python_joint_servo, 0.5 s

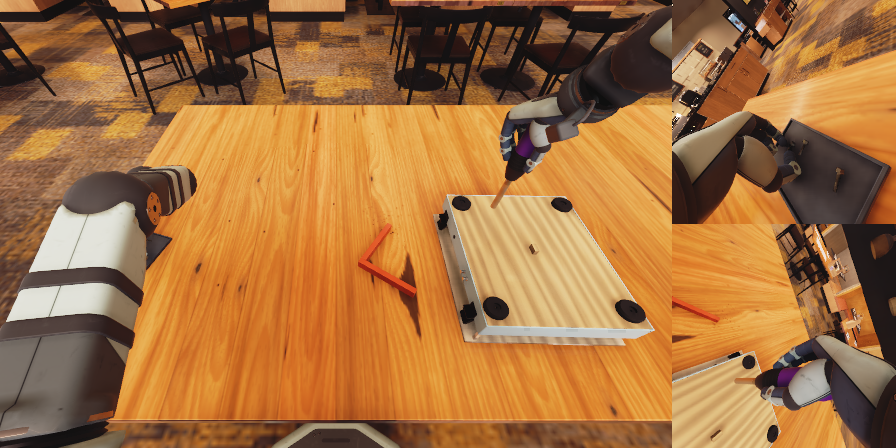R joints 153 46 52 98 69 -20 -64, 507 -284 269, -2 -17 -98, 94 34 -8, 25, tips 13 16 105, 18 52 106, 4 54 106, -11 46 102. L joints 104 8 -7 55 66 -63 77, 478 446 1, -4 7 -100, 81 -58 -7, 3, tips 15 -28 90, 15 -52 91, 5 -36 62, -8 -34 56. Torso joints 588. Base. Head 0 50. Camera 132 -1 557, 64 0 -77, 0 -100 0
right.servo_j([2.671, 0.802, 0.911, 1.702, 1.201, -0.355, -1.109])
right.gripper.move(0.025)
right.move_thumb(0.013, 0.016, 0.105)
right.move_index(0.018, 0.052, 0.106)
right.move_middle(0.004, 0.054, 0.106)
right.move_ring(-0.011, 0.046, 0.102)
left.servo_j([1.823, 0.134, -0.130, 0.963, 1.158, -1.104, 1.345])
left.gripper.move(0.003)
left.move_thumb(0.015, -0.028, 0.090)
left.move_index(0.015, -0.052, 0.091)
left.move_middle(0.005, -0.036, 0.062)
left.move_ring(-0.008, -0.034, 0.056)
torso.move(0.588)
base.move(0.000, 0.000, 0.000)
head.move(-0.001, 0.872)

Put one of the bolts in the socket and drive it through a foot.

right.servo_j([2.671, 0.799, 0.911, 1.700, 1.202, -0.357, -1.110])
right.gripper.move(0.010)
right.move_thumb(0.014, 0.037, 0.100)
right.move_index(0.017, 0.040, 0.101)
right.move_middle(0.004, 0.045, 0.102)
left.servo_j([1.820, 0.134, -0.131, 0.961, 1.156, -1.105, 1.346])
left.gripper.move(0.000)
left.move_thumb(0.015, -0.033, 0.090)
left.move_index(0.016, -0.048, 0.091)
